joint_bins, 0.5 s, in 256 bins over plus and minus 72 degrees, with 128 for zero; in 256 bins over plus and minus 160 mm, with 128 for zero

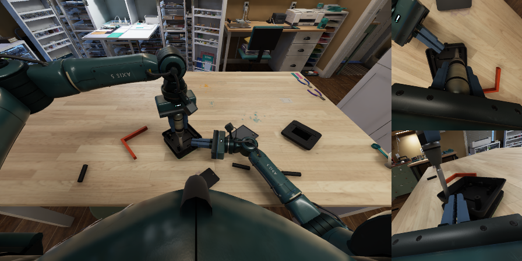R joints 15 20 -29 90 -75 54 -82, 450 5 827, 18 98 -10, 98 -18 0, 4. L joints 92 25 -90 99 -88 91 -86, 436 59 936, -1 0 -100, -34 94 1, 33. Torso joints 354. Base. Head 0 48. Camera 106 0 1281, 67 0 -74, 0 -100 0

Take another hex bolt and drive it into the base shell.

128 128 128 128 128 128 128 16 136 127 134 126 136 136 128 0 128 128 128 128 128 128
